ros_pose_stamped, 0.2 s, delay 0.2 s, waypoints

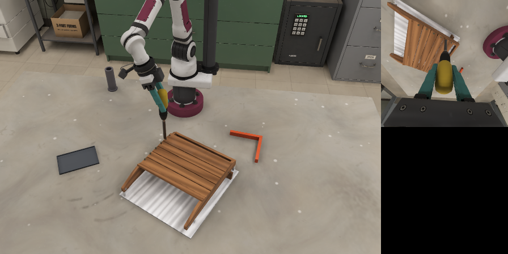R 303 -23 253, 2 34 -94, -100 4 0, 35. Camera 1176 185 997, -72 -10 -69, -13 99 0
pose: {position: {x: 0.3029, y: -0.0227, z: 0.2533}, orientation: {x: -0.683, y: 0.710, z: 0.117, w: 0.125}}
gripper: {position: 0.0354}

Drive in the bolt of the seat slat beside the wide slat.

pose: {position: {x: 0.3256, y: -0.0339, z: 0.2580}, orientation: {x: -0.677, y: 0.716, z: 0.118, w: 0.125}}
gripper: {position: 0.0255}
